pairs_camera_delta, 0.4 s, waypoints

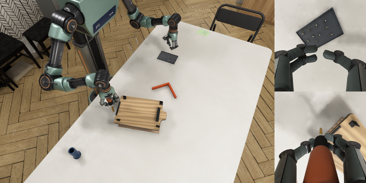R -161 67 1082, 5 55 83, 83 -48 27, 19, tips 0 -19 145, 12 17 146, -12 17 146. L 259 -344 1398, 5 55 83, -48 -72 51, 11, tips 0 14 130, 12 -13 131, -12 -13 131. Base. Camera 1088, -5 -56 -83

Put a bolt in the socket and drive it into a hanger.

R: position x=+0 y=+0 z=-1 grip=-15 thumb thumb_x=+0 thumb_y=+32 thumb_z=-17 index index_x=+0 index_y=-26 index_z=-12 middle middle_x=+0 middle_y=-27 middle_z=-14 | L: position x=-48 y=+43 z=+40 rotation rx=+0.0 ry=-1.9 rz=-2.5 grip=-1 thumb thumb_x=+0 thumb_y=+0 thumb_z=+0 index index_x=+0 index_y=+0 index_z=+0 middle middle_x=+0 middle_y=+0 middle_z=+0 | base forward=+0 left=+0 turn_left=+0.0
